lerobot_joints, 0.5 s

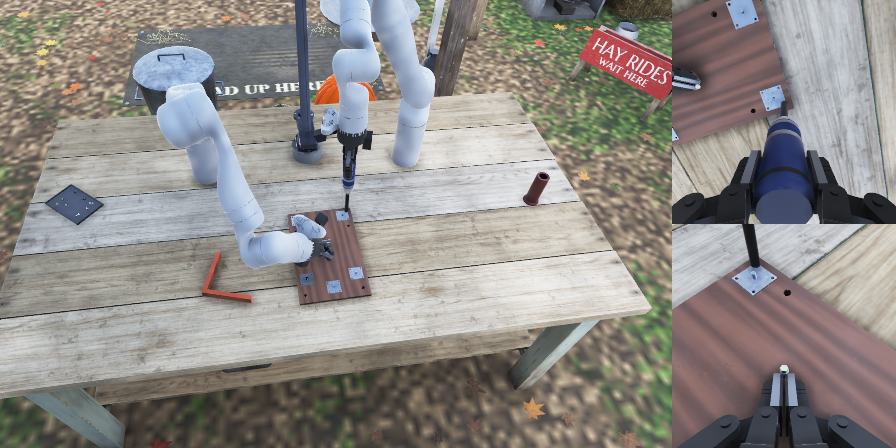R joints 10 60 -16 86 -31 60 136, 414 2 794, -50 50 -71, 71 71 0, 2. L joints 109 29 87 119 -33 64 -80, 278 89 960, 0 1 -100, -96 29 0, 34. Camera 1171 -114 1844, -61 12 -78, 15 99 3
{"right_j1.pos": 10.3, "right_j2.pos": 59.6, "right_j3.pos": -15.5, "right_j4.pos": 86.2, "right_j5.pos": -31.5, "right_j6.pos": 60.3, "right_j7.pos": 136.4, "right_grip.pos": 2, "left_j1.pos": 109.1, "left_j2.pos": 29.2, "left_j3.pos": 86.7, "left_j4.pos": 118.6, "left_j5.pos": -32.5, "left_j6.pos": 63.9, "left_j7.pos": -80.3, "left_grip.pos": 40}

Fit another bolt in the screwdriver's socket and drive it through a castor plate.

{"right_j1.pos": 10.3, "right_j2.pos": 60.0, "right_j3.pos": -15.4, "right_j4.pos": 86.2, "right_j5.pos": -31.4, "right_j6.pos": 60.0, "right_j7.pos": 136.5, "right_grip.pos": 0, "left_j1.pos": 110.4, "left_j2.pos": 28.6, "left_j3.pos": 87.8, "left_j4.pos": 118.4, "left_j5.pos": -31.9, "left_j6.pos": 64.1, "left_j7.pos": -80.8, "left_grip.pos": 1}
